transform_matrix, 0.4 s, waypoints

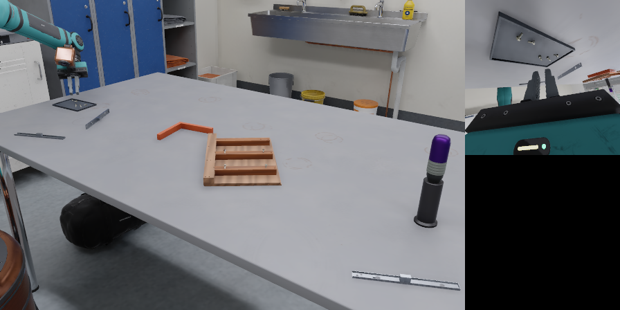R 620 365 57, -21 -69 -70, 95 -30 1, 12. Base. Camera 252 -1391 526, 49 77 -41, 85 -53 -1
matrix: 0.214 0.954 -0.211 0.620 0.663 -0.300 -0.686 0.365 -0.717 0.007 -0.697 0.057; gripper: 0.012
base: 0.000 0.000 0.000

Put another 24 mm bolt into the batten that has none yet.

matrix: 0.210 0.954 -0.213 0.619 0.662 -0.300 -0.687 0.366 -0.719 0.003 -0.695 0.040
